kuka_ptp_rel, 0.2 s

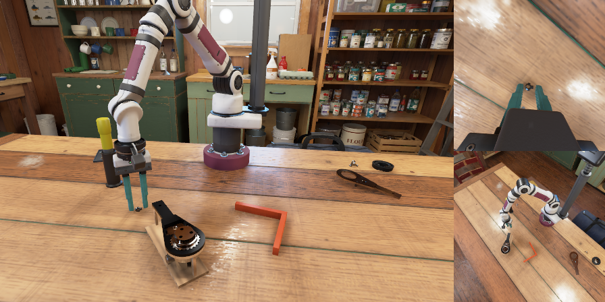R joints 29 42 109 -8 34 111, 339 -187 19, 1 0 -100, -52 85 -1, 23. Camera 861 99 395, -92 -10 -38, -12 99 1

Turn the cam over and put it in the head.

PTP_REL {A1 0.10, A2 0.44, A3 0.04, A4 0.15, A5 -0.56, A6 0.05}
